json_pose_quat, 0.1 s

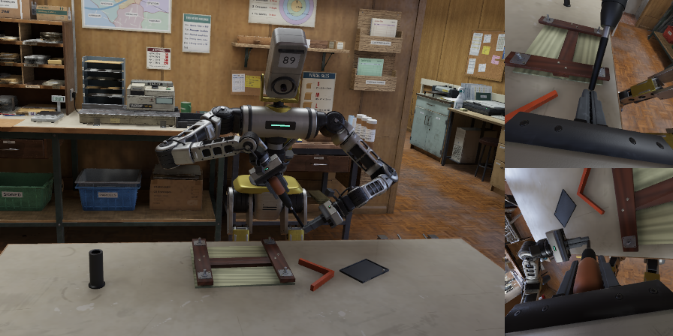R 362 -33 991, 1 58 -82, 1 -82 -58, 34. L 368 72 858, -3 -81 -58, -100 4 0, 2. Base. Camera 1874 -374 1515, -95 15 -28, 14 99 6
{"right": {"position": [0.362, -0.033, 0.991], "rotation": [0.302, -0.953, -0.002, -0.006], "gripper": 0.034}, "left": {"position": [0.368, 0.072, 0.858], "rotation": [0.328, 0.617, -0.641, 0.318], "gripper": 0.002}, "base": [0.000, 0.000, 0.000]}

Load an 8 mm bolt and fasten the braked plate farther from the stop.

{"right": {"position": [0.363, -0.028, 0.986], "rotation": [0.302, -0.953, -0.002, -0.005], "gripper": 0.025}, "left": {"position": [0.367, 0.070, 0.861], "rotation": [0.331, 0.615, -0.640, 0.322], "gripper": 0.000}}
